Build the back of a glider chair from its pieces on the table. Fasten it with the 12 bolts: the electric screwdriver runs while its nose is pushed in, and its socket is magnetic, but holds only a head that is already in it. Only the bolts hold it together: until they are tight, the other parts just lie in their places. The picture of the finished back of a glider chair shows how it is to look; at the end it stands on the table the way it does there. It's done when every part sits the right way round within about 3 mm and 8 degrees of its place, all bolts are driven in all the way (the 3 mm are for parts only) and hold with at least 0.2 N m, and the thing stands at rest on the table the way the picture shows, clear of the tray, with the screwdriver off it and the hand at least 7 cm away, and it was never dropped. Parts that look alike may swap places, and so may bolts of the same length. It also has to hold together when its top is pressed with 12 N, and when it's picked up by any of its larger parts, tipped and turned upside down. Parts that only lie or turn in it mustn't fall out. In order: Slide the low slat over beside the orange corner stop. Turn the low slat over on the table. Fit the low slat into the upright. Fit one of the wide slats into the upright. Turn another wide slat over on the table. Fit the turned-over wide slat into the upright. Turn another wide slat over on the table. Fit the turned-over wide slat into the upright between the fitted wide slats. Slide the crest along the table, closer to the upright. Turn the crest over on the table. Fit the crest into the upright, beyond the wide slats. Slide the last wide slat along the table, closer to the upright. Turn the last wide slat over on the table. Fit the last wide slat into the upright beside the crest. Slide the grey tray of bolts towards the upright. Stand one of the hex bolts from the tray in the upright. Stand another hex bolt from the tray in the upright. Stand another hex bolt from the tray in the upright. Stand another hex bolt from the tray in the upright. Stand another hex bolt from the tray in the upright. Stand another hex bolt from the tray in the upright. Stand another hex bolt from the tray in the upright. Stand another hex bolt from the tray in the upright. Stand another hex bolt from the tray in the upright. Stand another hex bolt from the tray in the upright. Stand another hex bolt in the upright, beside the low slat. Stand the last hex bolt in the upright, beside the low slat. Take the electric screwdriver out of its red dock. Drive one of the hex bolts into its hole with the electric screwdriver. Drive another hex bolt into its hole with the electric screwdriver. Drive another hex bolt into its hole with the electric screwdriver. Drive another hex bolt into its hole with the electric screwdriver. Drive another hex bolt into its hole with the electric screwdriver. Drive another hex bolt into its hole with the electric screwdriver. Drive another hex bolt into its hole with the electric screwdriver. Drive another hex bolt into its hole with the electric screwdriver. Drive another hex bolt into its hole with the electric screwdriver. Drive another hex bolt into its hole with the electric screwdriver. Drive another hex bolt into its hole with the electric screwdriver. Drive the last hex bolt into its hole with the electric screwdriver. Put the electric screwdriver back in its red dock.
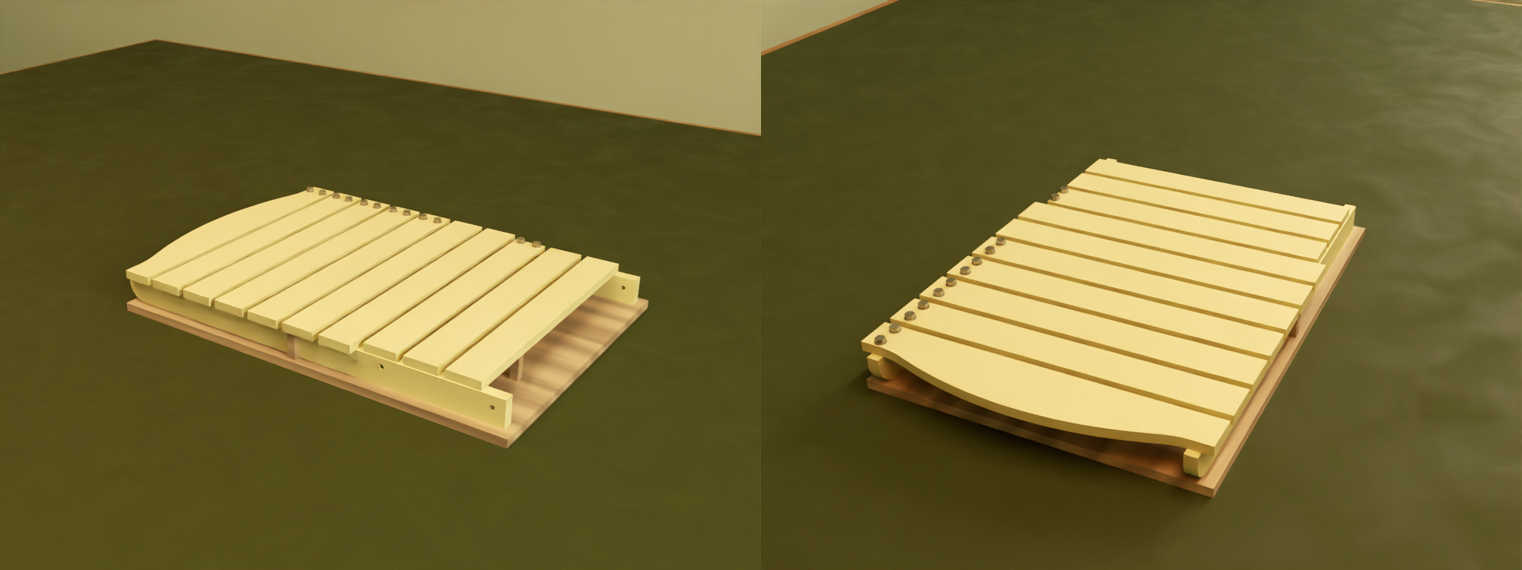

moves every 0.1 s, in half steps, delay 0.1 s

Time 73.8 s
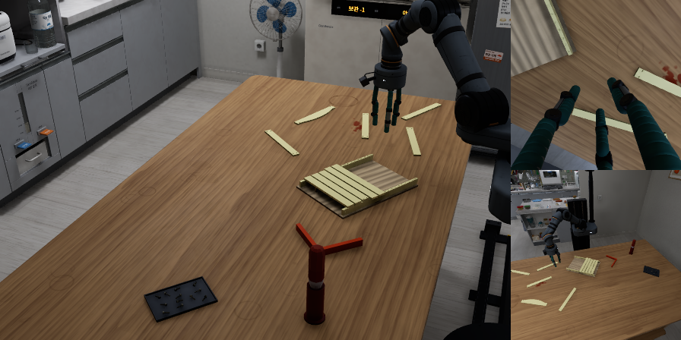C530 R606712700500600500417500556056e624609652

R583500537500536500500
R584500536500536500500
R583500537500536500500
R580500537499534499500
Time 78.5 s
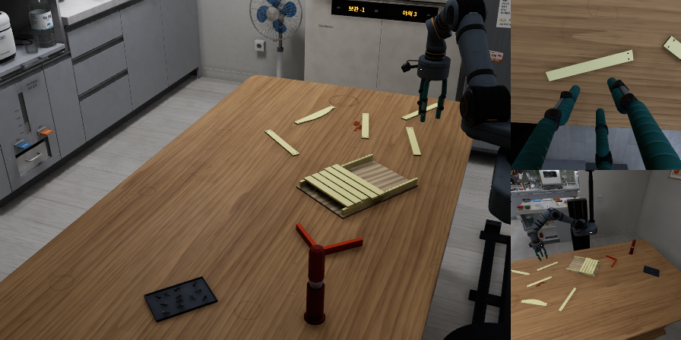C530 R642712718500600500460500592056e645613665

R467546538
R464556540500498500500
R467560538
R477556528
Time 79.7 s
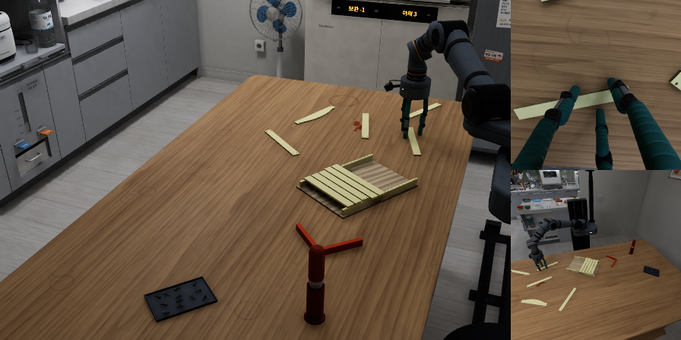C530 R632733728500600500458500591056e640632676

R500502500500500500475
R500500500
hold
hold
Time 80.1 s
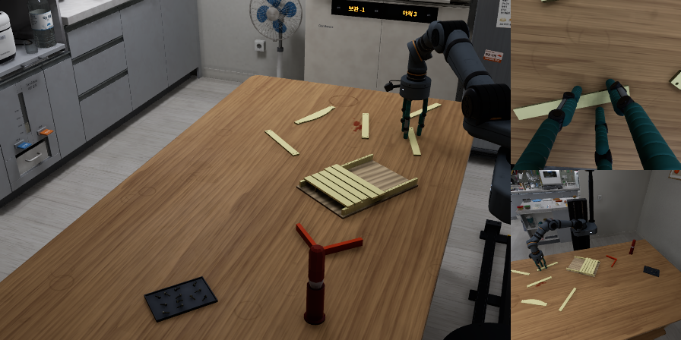C530 R632733728500600500458500591044e640632676

hold
hold
hold
hold
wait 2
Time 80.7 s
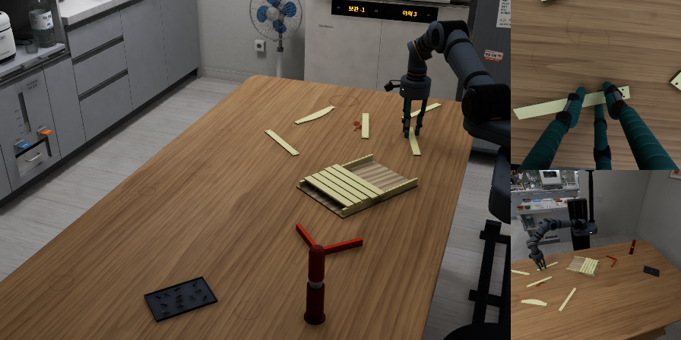C530 R632733728500600500458500591035e640632676

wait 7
R500496500
R500492500
R500484500
R500476500
R501472499
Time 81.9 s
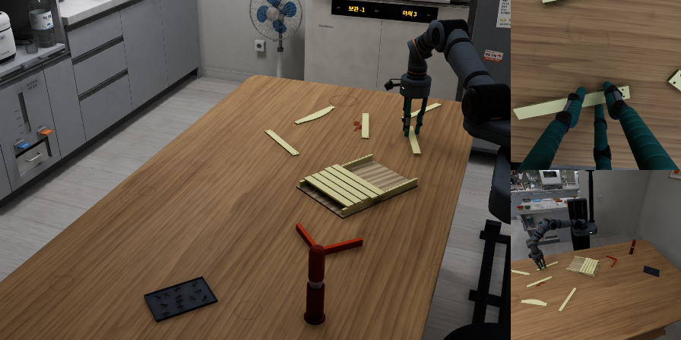C530 R632731728500600500458499591035e640631676

R501476499
R500482500
R500490500
hold
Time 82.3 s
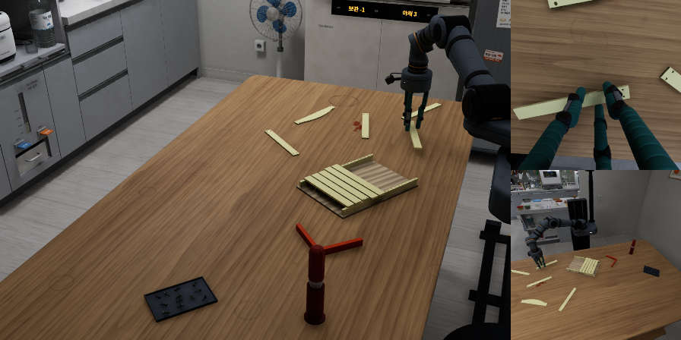C530 R632726728500600500458500591035e640628675

hold
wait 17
R499494496500496500500
R497486491500490500500
R493476484500480500500
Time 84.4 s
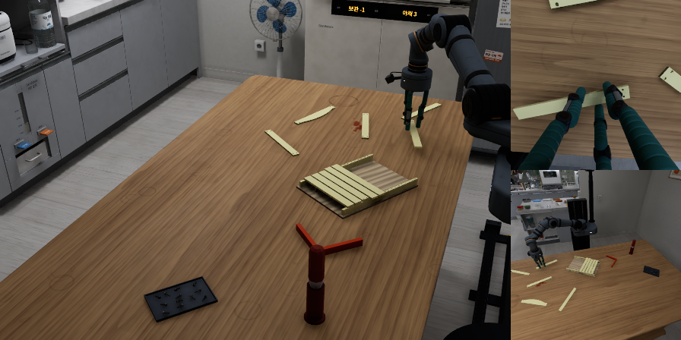C530 R632725728500600500457500590035e640627674

R492470477497472500500
R489470474497468500500
R489476471499464499500
R488484470500464500500
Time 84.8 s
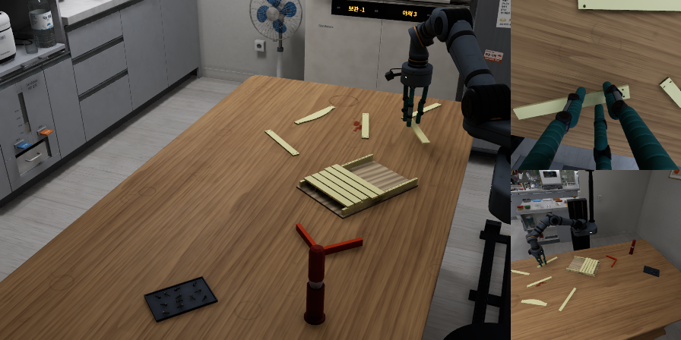C530 R631719724500600500440500580035e639621671

R488490470500464500500
R488496470499462499500
R488500470499462499500
R488500470497464500500
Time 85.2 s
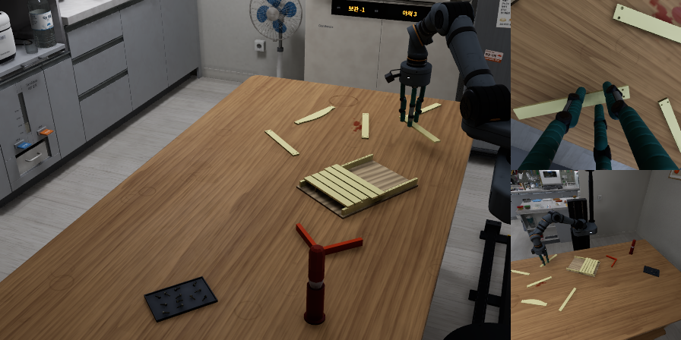C530 R628717718500600500420500560035e637616666

R488498470499464501500
R488500470500464500500
R488500470500464500500
R488498470499464499500
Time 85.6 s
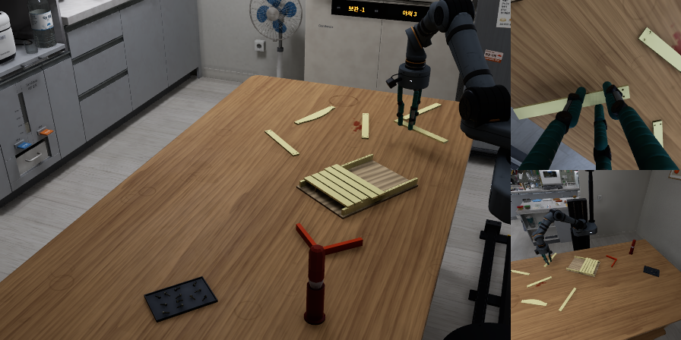C530 R625717711500600500407500536035e635612662

R489498471499462499500
R489500471497462500500
R488502470499464501500
R489500471500464500500
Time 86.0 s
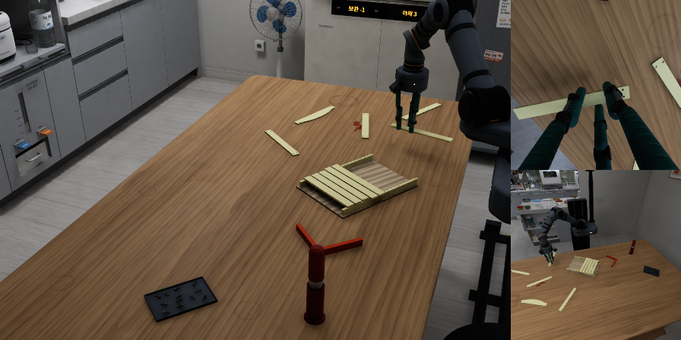C530 R623717705500600500400500508035e634609658

R489500471500464500500
R488500470499464499500
R488502470499464499500
R489500471500462500500
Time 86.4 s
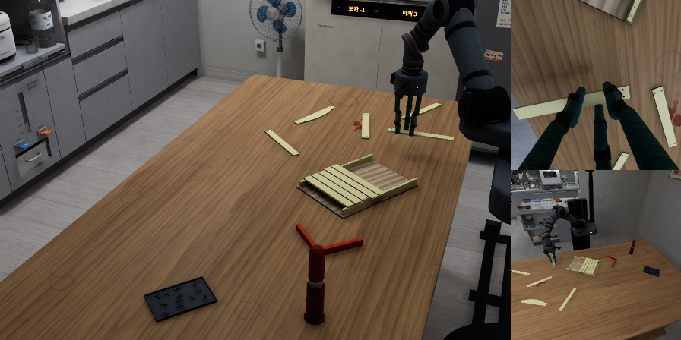C530 R620717699500600500402500481035e632606654

R489500471499464501500
R489500471499464501500
R489500471500464500500
R488498470500462500500
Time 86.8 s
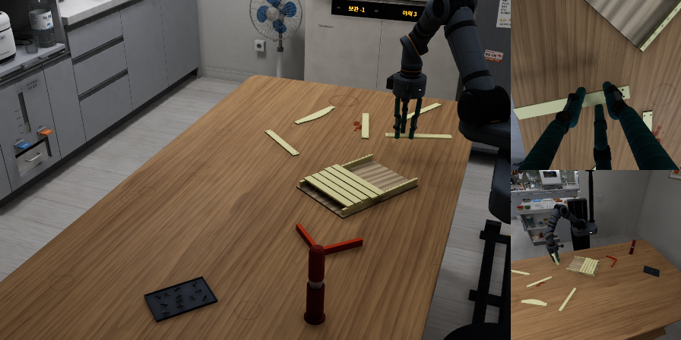C530 R618717692500600500411500455035e631603651

R488500470499462499500
R488500470499464499500
R488500470499464499500
R488498470500464500500
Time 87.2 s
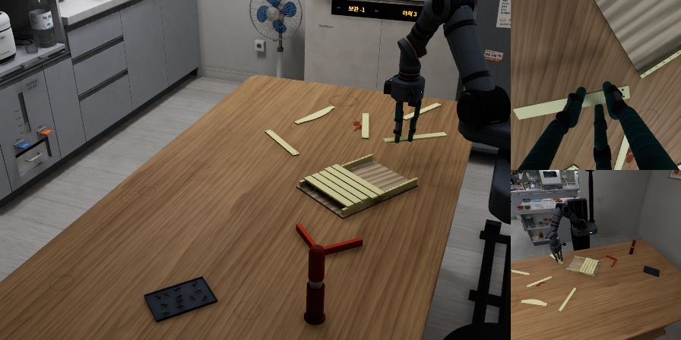C530 R615717686500600500427500432035e629601647

R488498470499464501500
R489500471499464501500
R488500473500464500500
R486500471500462500500
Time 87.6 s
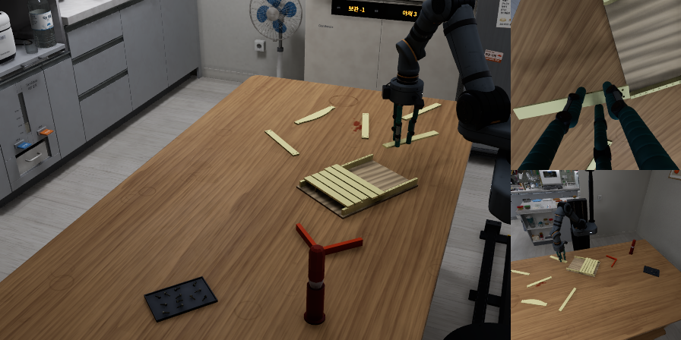C530 R613717679500600500449500414035e628599643

R488500470500462500500
R489500471500464500500
R489500471499464499500
R488500470499464499500
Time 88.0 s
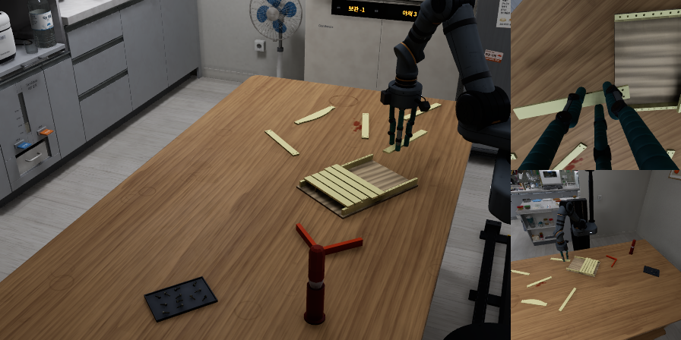C530 R610717673500600500475500403035e626597640

R488498470499464501500
R489498471499464501500
R491500470500464500500
R489500469500462500500
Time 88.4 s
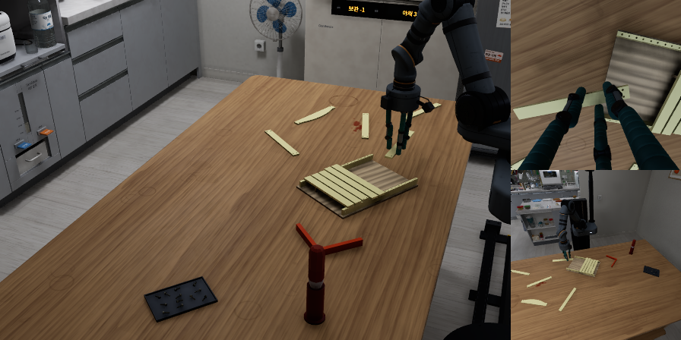C530 R608717667500600500502500400035e625596636

R488498470500462500500
R488500470500464500500
R488502470500464500500
R488500470500464500500
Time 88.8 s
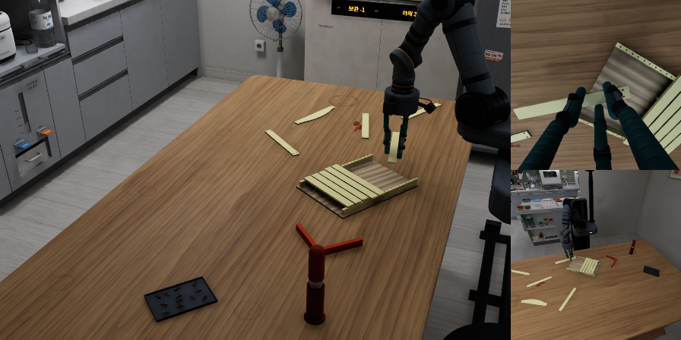C530 R605717660500600500530500405035e624594632

R488500470499464499500
R489500471497462500500
R489500471499462501500
R488500473500464500500
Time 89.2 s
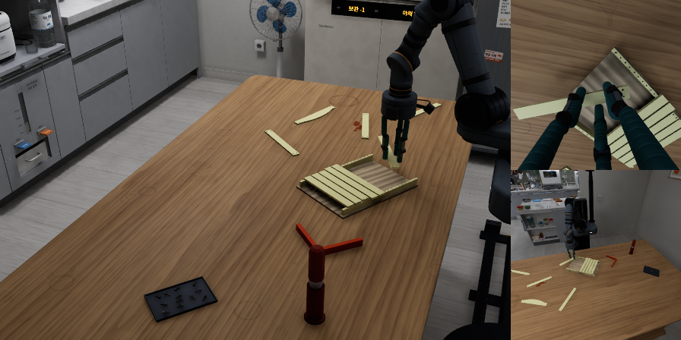C530 R603717654500600499555499417035e622593629

R486498471500464500500
R486500471500464500500
R488504473500464500500
R491506473500466500500
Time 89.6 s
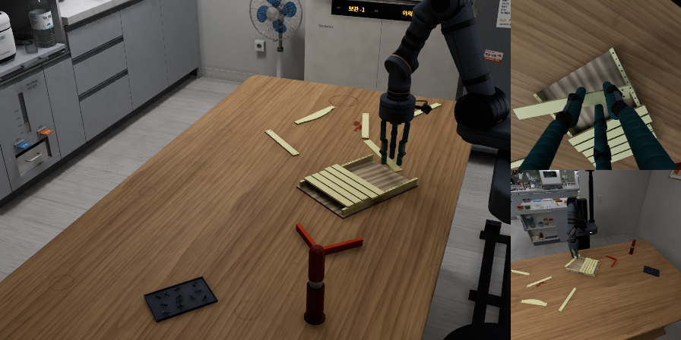C530 R600717648500600500576500435035e621593625

R491508473499468501500
R492506480499476501500
R495504489500484500500
R497502494500492500500
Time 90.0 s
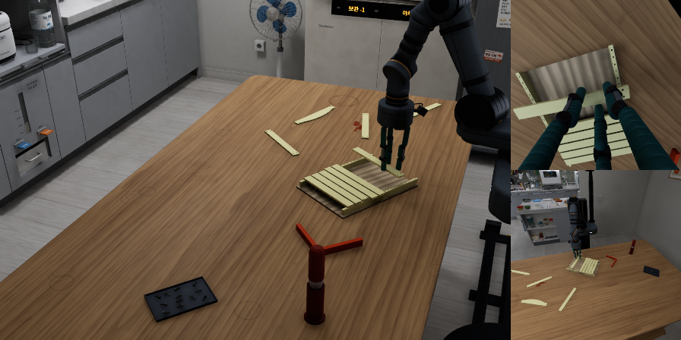C530 R598718642500600500589500454035e619593623

hold
hold
hold
hold
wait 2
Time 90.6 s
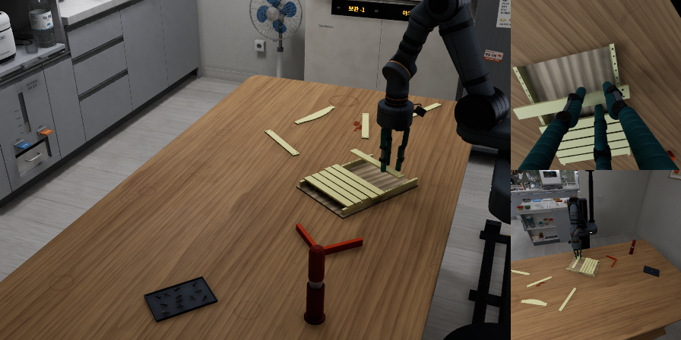C530 R598719642500600500591500458035e618593623

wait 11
R501504501
R504508501
R507514504
R508520506
R508522506
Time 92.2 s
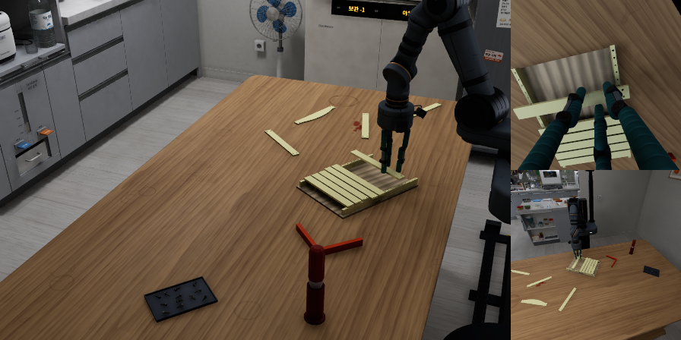C530 R598720642500600500591500458035e617594625

R507522504
R504518501501500499500
R501514501
R500508500
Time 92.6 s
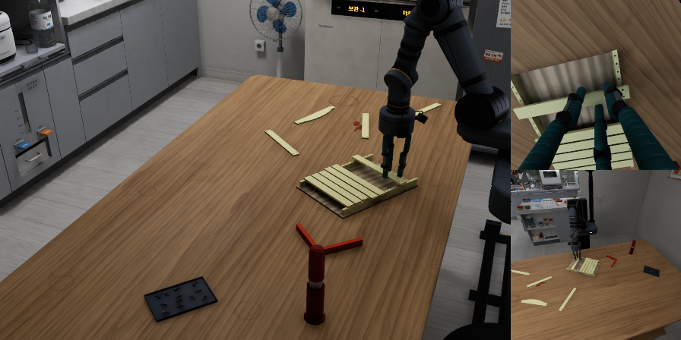C530 R600725643500600500591499458035e615596628

R500506500
R500504500
R500504500
hold
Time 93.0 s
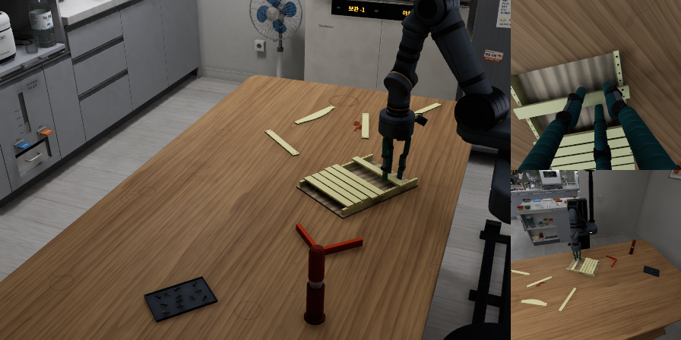C530 R600727643500600500591500458035e614597629

R503502497
R503502500
hold
R503502503
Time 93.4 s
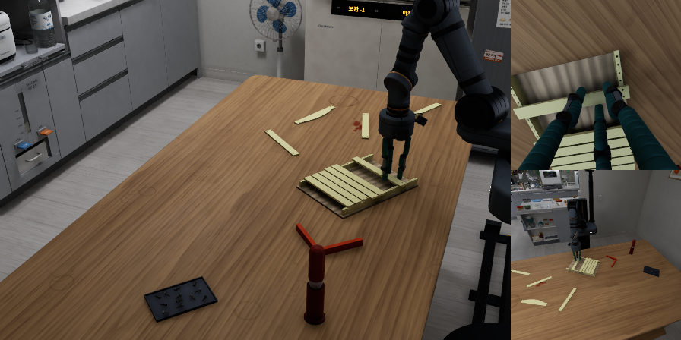C530 R600727643500600500591500458035e614597629

hold
R500502503
R499502501
R497502500
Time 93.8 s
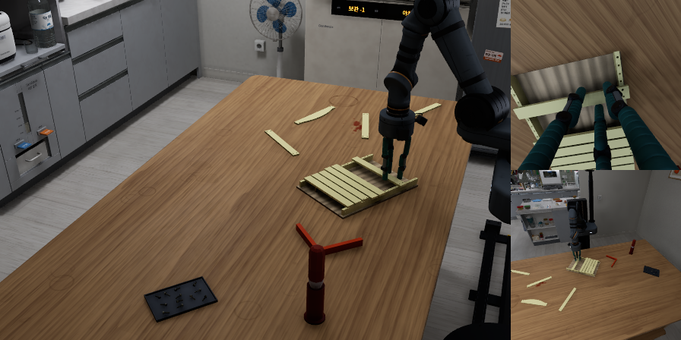C530 R600727643500600500591500458035e614597630

R496502499
R499502499
R500502497
R501502499
R503502500500500500515
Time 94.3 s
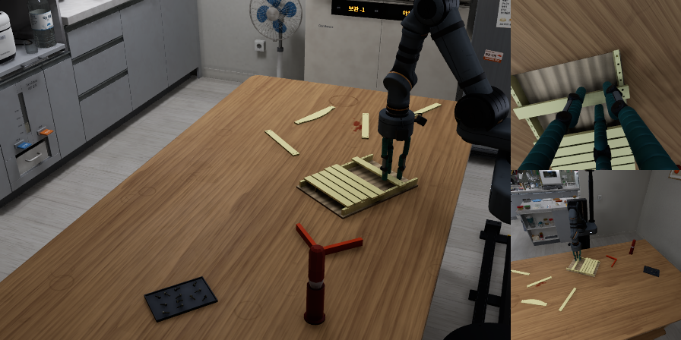C530 R600727643500600500590500457035e613597629

R503502500500500500507
hold
hold
hold
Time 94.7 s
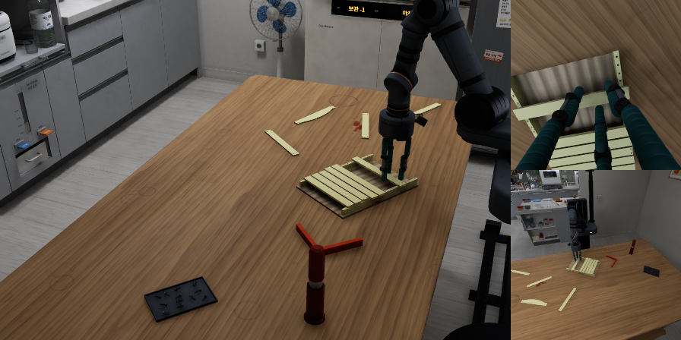C530 R600727643500600500590500457043e613597630

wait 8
R500498500
R499494501
R496484501
R494474503
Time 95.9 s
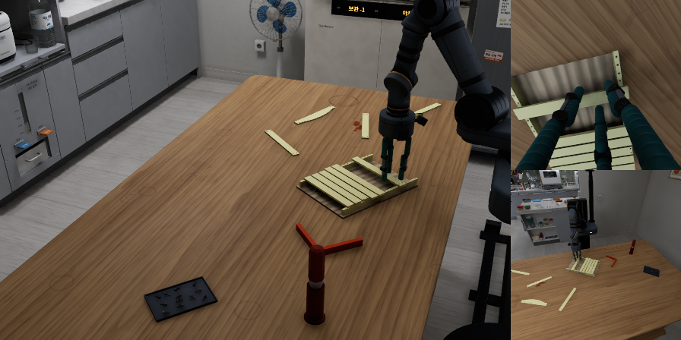C530 R600726643501600500590500457043e614597629

R487464504
R479458507500500500507
R469458511
R464462512
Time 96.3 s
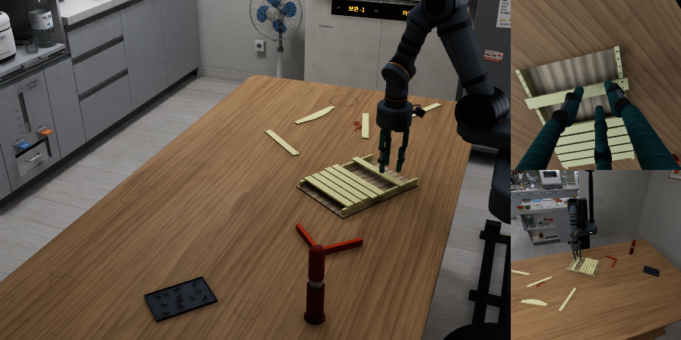C530 R597719644500600500590500457045e618593625

R470470509
R480480505499500501500
R489490503
hold
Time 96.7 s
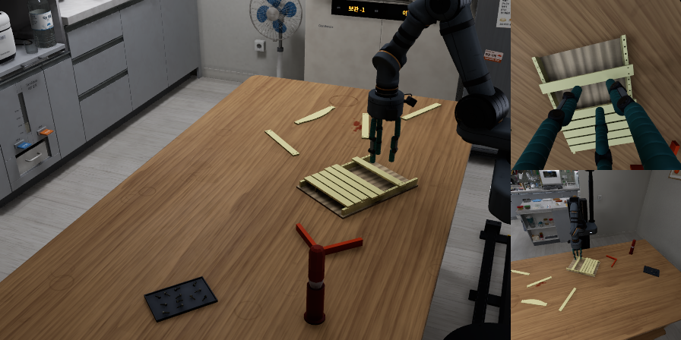C530 R591712646500600500591500458050e619592622

hold
hold
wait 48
B500499500
B500492500
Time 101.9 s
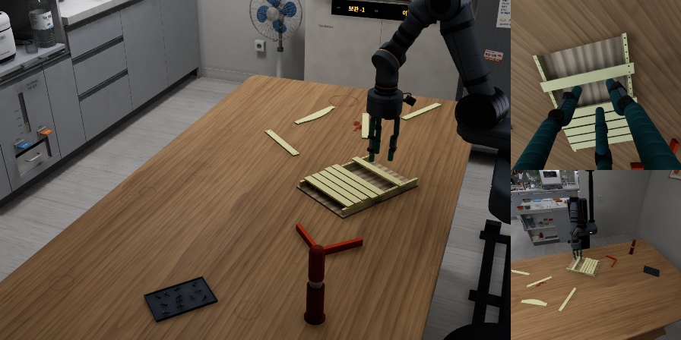C530 R590712646500600500590500457050e619592622

B499480500
B499466500
B500454500
B500445500
